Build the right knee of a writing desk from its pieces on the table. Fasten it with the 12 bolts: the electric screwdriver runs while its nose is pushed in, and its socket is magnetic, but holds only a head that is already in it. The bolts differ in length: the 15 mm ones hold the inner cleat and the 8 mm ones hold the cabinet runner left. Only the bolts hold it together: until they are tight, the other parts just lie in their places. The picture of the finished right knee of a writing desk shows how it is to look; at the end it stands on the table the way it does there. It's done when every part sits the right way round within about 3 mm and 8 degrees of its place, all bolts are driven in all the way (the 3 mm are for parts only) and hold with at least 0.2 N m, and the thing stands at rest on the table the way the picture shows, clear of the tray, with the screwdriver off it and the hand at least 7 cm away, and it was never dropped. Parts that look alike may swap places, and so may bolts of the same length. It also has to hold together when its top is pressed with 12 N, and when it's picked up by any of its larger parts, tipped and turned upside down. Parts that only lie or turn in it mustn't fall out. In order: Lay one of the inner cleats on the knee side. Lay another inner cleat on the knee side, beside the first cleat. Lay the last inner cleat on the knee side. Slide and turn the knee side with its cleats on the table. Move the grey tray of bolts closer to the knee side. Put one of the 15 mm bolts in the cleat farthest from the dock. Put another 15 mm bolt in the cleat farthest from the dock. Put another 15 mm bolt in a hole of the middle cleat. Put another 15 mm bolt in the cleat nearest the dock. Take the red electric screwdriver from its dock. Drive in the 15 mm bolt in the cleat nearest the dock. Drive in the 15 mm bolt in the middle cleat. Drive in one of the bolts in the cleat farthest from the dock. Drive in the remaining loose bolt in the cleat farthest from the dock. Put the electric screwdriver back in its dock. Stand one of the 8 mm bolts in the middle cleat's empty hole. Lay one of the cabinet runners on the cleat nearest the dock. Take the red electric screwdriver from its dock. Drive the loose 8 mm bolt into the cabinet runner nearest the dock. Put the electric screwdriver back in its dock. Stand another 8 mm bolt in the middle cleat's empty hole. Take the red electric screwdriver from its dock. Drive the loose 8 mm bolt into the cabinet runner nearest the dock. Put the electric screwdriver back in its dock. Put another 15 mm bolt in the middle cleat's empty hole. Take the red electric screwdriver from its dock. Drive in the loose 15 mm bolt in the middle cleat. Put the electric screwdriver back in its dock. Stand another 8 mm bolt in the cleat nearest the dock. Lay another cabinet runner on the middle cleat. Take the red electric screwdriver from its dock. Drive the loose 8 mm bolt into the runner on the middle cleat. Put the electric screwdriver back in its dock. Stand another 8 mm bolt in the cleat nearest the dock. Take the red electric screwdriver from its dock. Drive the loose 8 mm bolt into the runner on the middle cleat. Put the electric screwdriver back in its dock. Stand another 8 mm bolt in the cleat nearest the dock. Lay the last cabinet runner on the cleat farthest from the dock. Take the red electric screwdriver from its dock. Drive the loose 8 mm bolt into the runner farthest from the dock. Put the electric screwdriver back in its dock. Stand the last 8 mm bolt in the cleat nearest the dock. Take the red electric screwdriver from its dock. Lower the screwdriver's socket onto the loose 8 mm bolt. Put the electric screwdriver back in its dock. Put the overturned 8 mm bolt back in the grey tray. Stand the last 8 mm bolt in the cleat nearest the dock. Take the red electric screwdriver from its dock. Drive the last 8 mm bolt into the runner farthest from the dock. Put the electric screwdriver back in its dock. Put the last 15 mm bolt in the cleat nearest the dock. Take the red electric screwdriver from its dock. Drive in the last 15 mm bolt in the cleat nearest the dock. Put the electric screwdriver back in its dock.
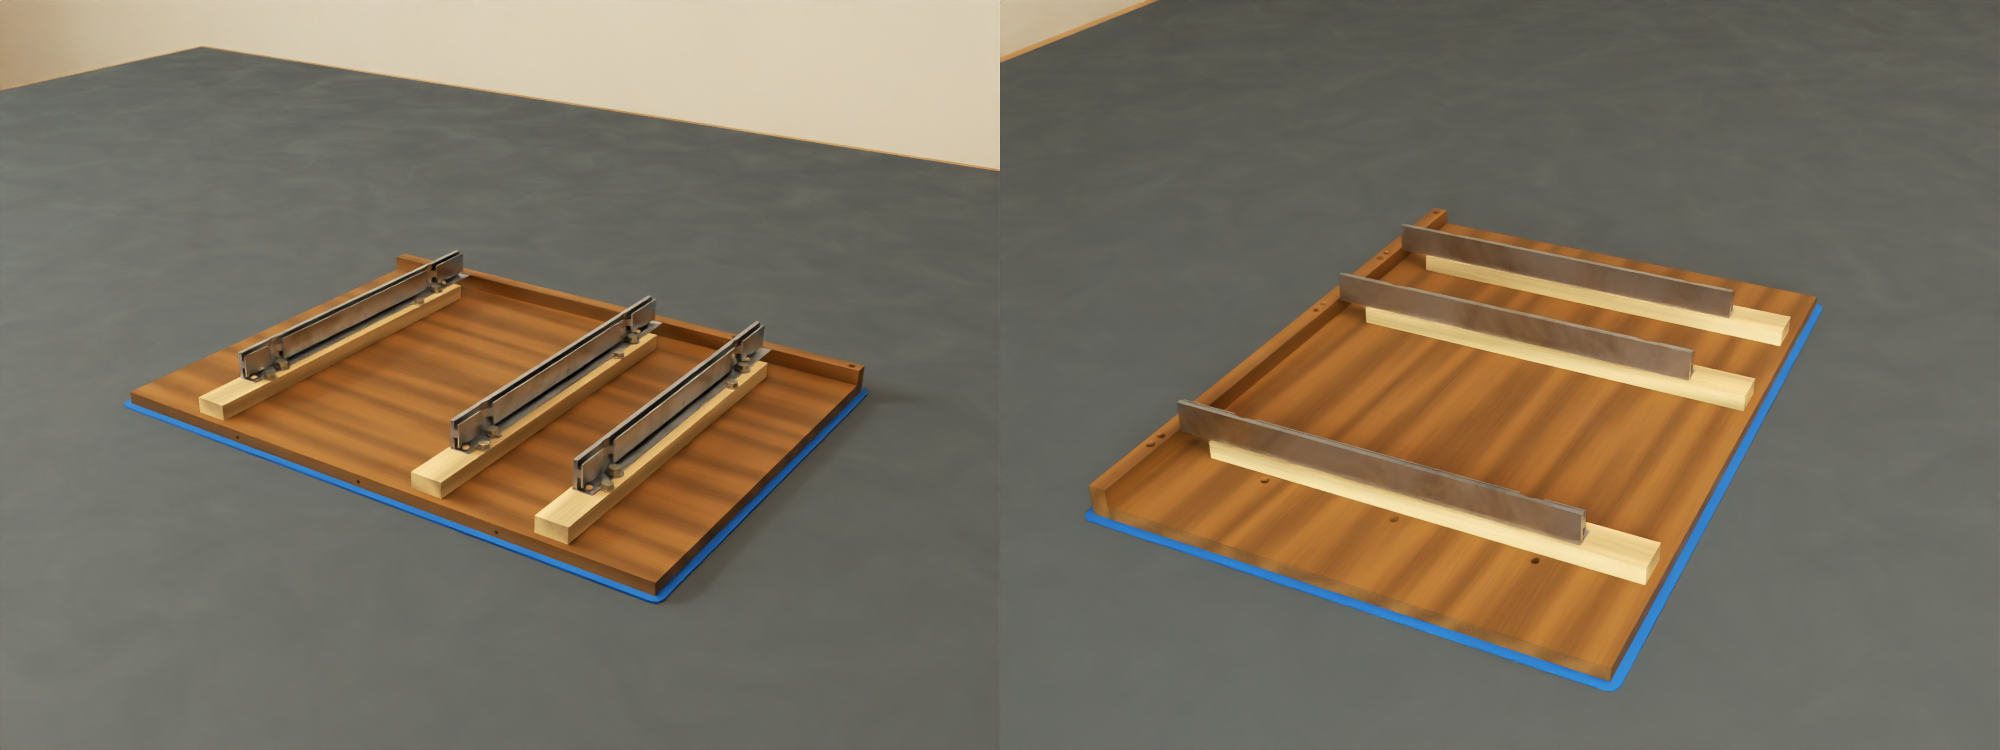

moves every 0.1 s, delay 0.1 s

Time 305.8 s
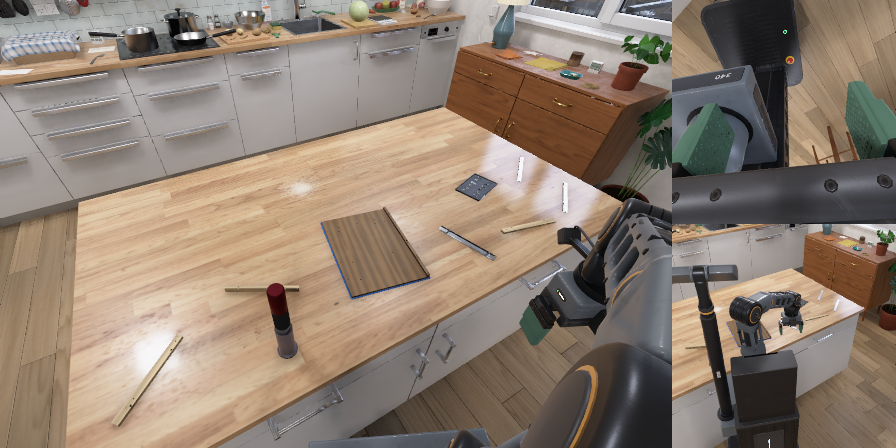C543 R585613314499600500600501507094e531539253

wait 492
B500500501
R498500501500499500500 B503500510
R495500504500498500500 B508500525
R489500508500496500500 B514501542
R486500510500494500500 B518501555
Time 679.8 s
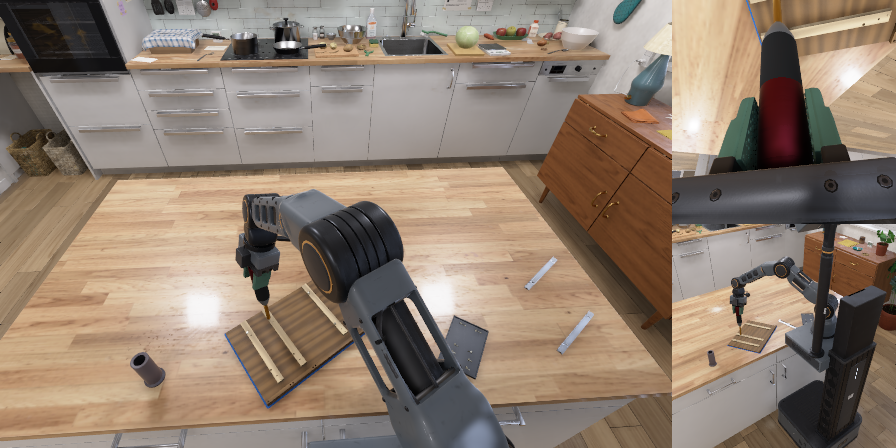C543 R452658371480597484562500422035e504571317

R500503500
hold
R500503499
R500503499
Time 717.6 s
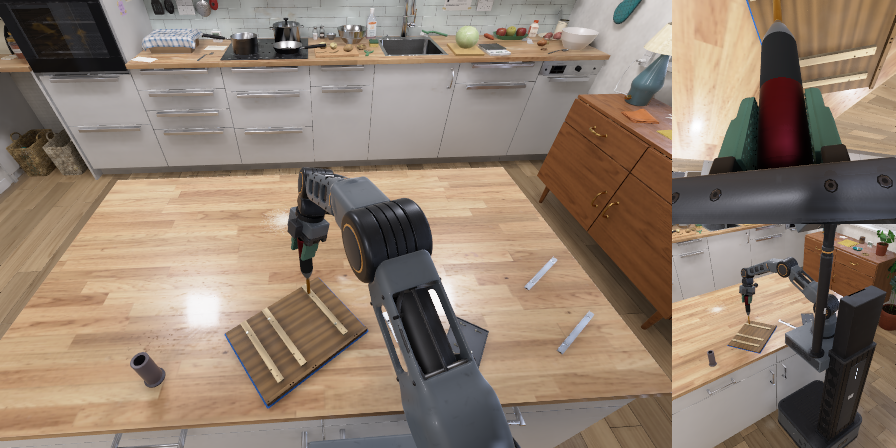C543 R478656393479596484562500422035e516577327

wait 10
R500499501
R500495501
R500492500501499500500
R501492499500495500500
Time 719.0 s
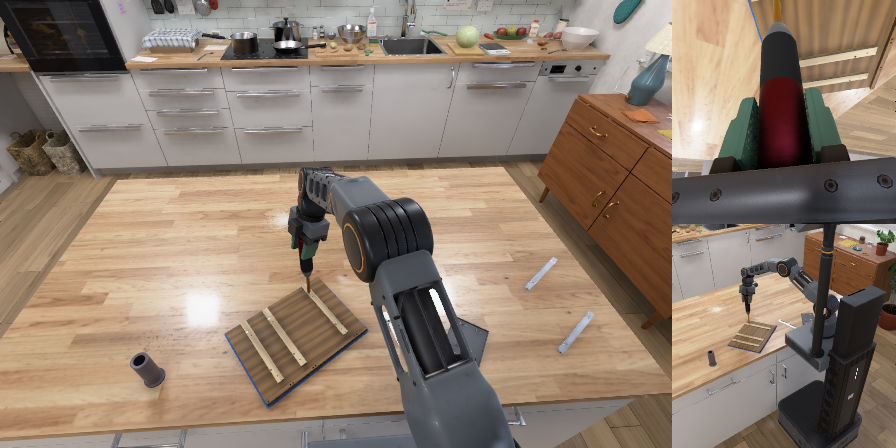C543 R479655393479597484562501422035e516577326

R501494500500491500500
R501496502500488500500
R502497502500486500500
R502497502500485500500
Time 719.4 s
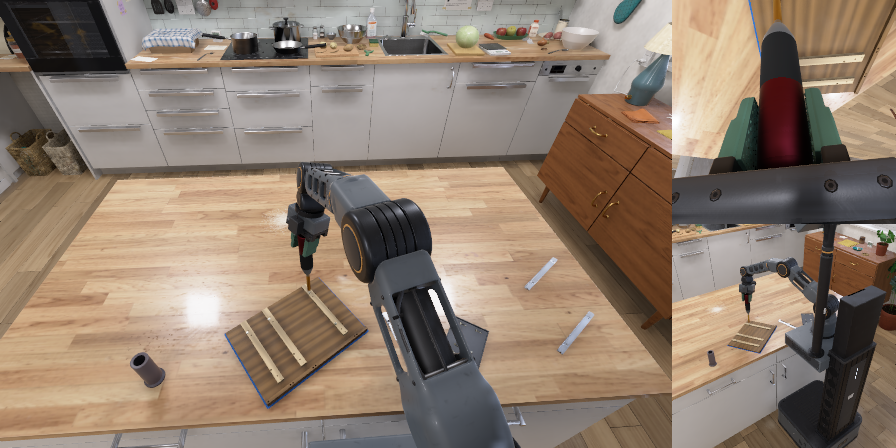C543 R479653393482597481573500432035e516578327

R502496503500485500500
R502497502500486500500
R502498501500488500500
R502498501500491500500
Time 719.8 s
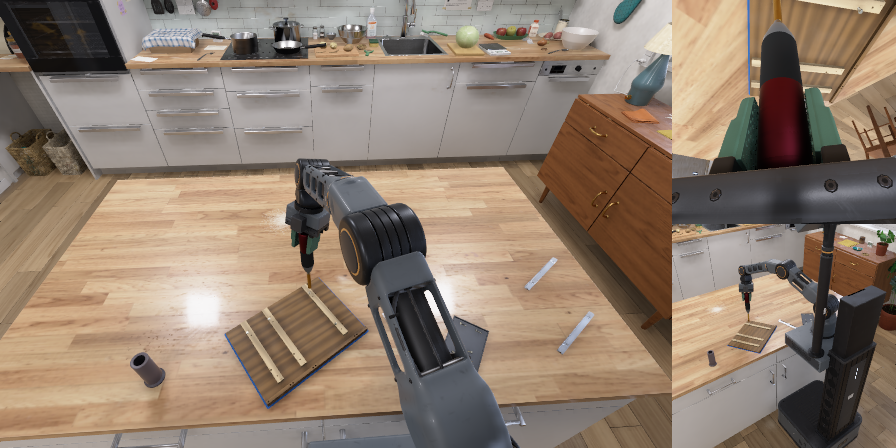C543 R480653394486597478586501449035e515581328

R502498501500495500500
R501499500500498500500
hold
hold
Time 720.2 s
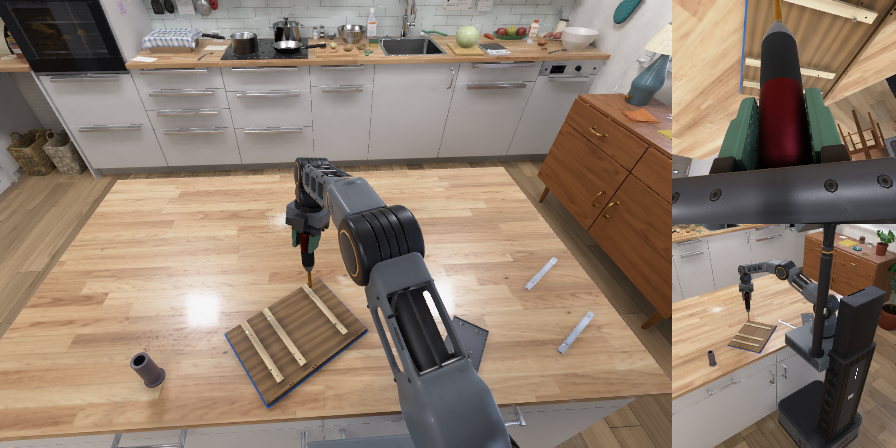C543 R480652394488597477589501455035e515582329

hold
hold
hold
hold
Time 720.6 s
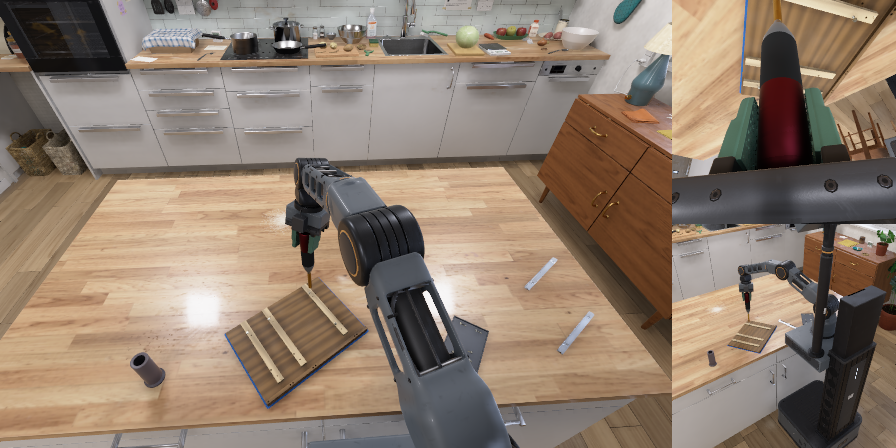C543 R480653394488597477589500455035e515582329

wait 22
R500499499
R499500497
R498501495
R498502495
R499502497
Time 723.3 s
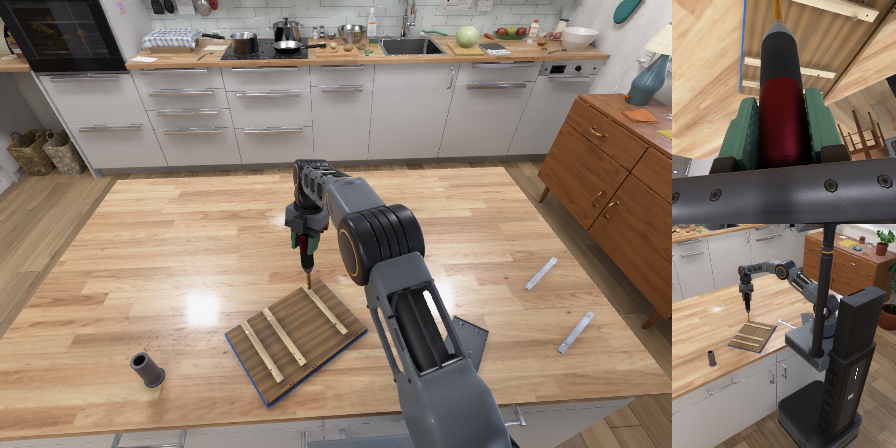C543 R480653393488597477589500455035e515581328

R500502499
R500501500
R500501500
R501501500
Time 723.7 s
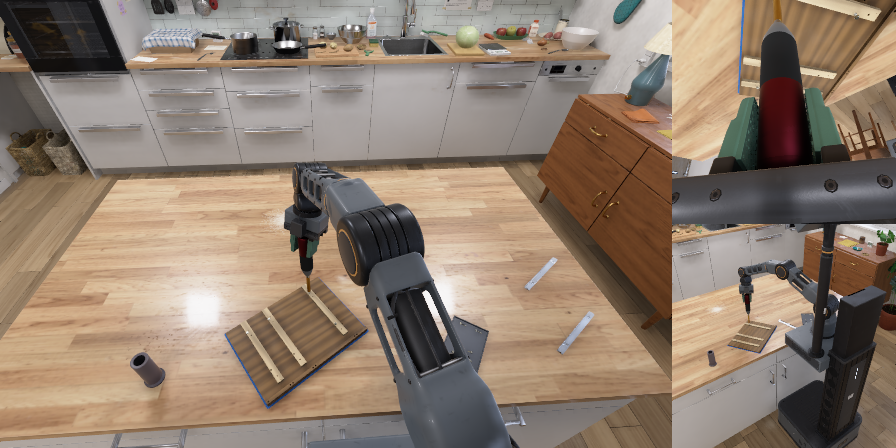C543 R479654392488597477589500455035e514581328

hold
R500500501
hold
R500499500
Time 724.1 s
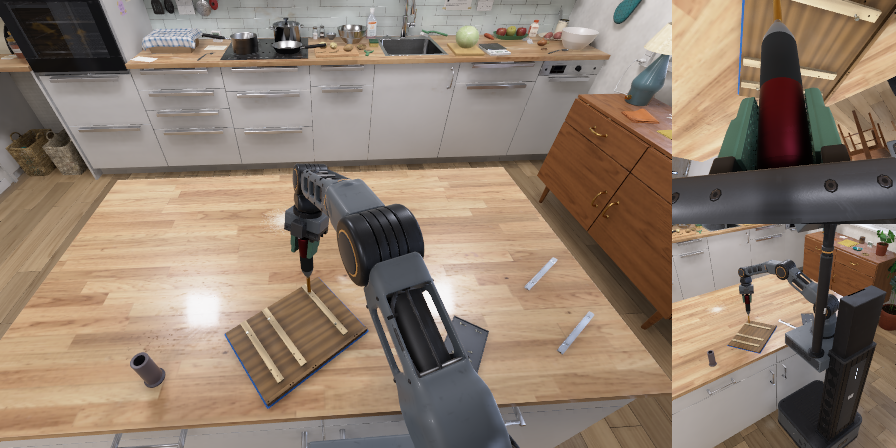C543 R479655392488597477589501455035e514582329

hold
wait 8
R501499499
hold
R501499500
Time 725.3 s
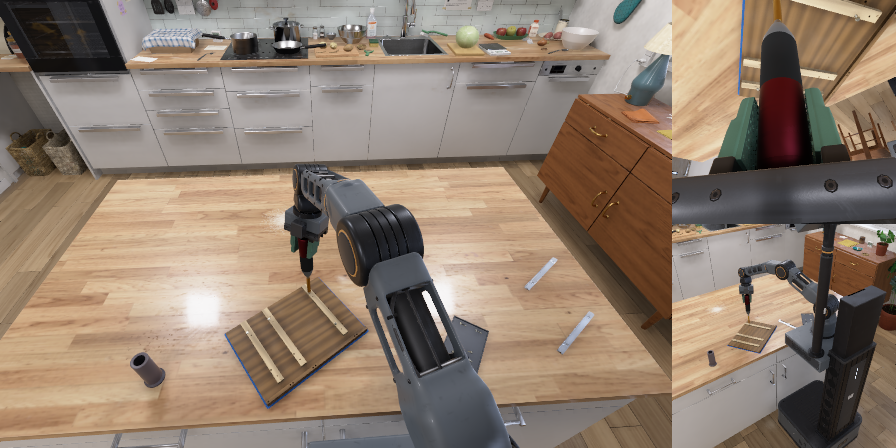C543 R479655392488597477589500455035e514581328

R500500500
R500500500
hold
R501499500
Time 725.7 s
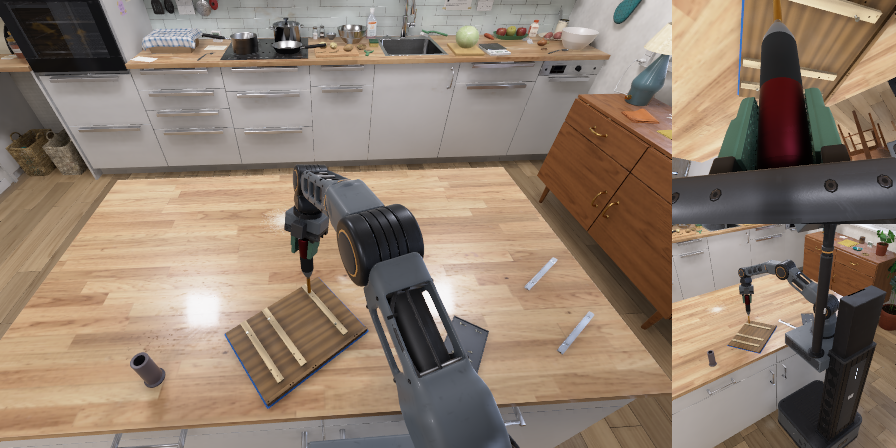C543 R480656392488597477589500455035e514581328

R501500499
R500500499
hold
R499500499
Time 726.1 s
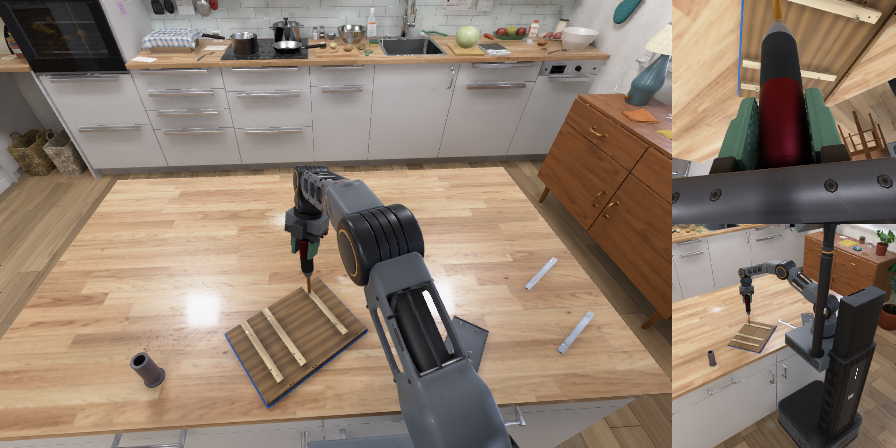C543 R480656392488597477589500455035e514581328

hold
hold
R500500500
hold
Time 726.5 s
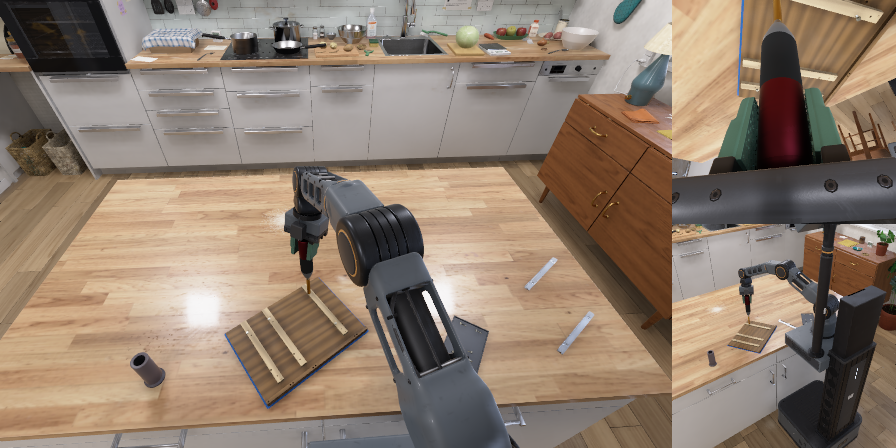C543 R479656392488597477589501455035e514581328

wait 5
R500499500
R500500499
R500501499
hold
